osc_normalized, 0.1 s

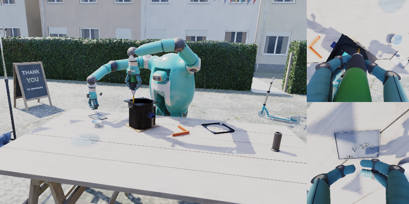R 564 -331 77, -1 0 -100, 13 99 0, 10, tips 0 -14 130, 12 13 131, -12 13 131. L 491 45 299, 0 3 -100, 39 -92 -2, 26, tips 0 21 144, 12 -23 146, -12 -22 146. Base. Camera 1515 1065 587, -75 -61 -26, -64 77 3

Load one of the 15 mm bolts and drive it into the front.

[0.000, 0.000, 0.000, 0.000, 0.000, 0.000, 0.84, 0.000, 0.000, 0.000, 0.000, 0.000, 0.000, 0.000, 0.000, 0.000, 0.000, 0.000, 0.000, 0.000, 0.000, 0.000, 0.82, 0.000, 0.000, 0.000, 0.000, 0.000, 0.000, 0.000, 0.000, 0.000, 0.000, 0.000, 0.000]
